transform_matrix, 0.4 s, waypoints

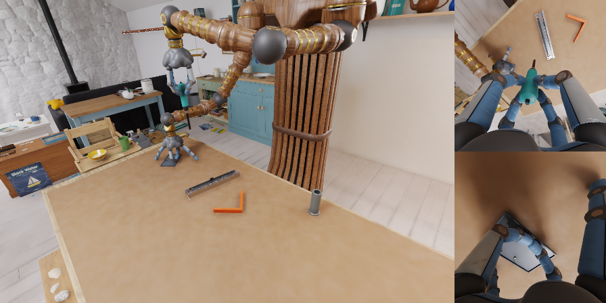R 566 -495 4, 0 0 -100, 79 61 0, 0, tips 0 -7 163, 138 0 164, -1 8 163, -138 0 164. L 606 -215 502, -4 -9 -100, -19 98 -8, 29, tips 0 22 177, 23 -4 179, -3 -26 180, -24 1 176. Base. Camera 1161 658 737, -59 -65 -49, -71 70 -7
right matrix: -0.614 0.789 -0.001 0.566 0.789 0.614 0.003 -0.495 0.003 0.001 -1.000 0.004; gripper: 0.000; thumb: 0.000 -0.007 0.163; index: 0.138 0.000 0.164; middle: -0.001 0.008 0.163; ring: -0.138 0.000 0.164
left matrix: -0.981 -0.192 -0.042 0.606 -0.188 0.978 -0.088 -0.215 0.058 -0.078 -0.995 0.502; gripper: 0.029; thumb: 0.000 0.022 0.177; index: 0.023 -0.004 0.179; middle: -0.003 -0.026 0.180; ring: -0.024 0.001 0.176
base: 0.000 0.000 0.000

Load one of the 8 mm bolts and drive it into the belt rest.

right matrix: -0.609 0.793 0.001 0.567 0.793 0.609 0.001 -0.496 0.000 0.002 -1.000 0.012; thumb: 0.000 -0.006 0.162; middle: 0.000 0.006 0.162; ring: -0.140 0.000 0.163
left matrix: -0.980 -0.192 -0.042 0.605 -0.188 0.978 -0.089 -0.214 0.058 -0.079 -0.995 0.502; gripper: 0.013; thumb: -0.001 -0.007 0.157; index: -0.017 -0.003 0.150; middle: -0.002 0.017 0.151; ring: 0.021 0.001 0.139
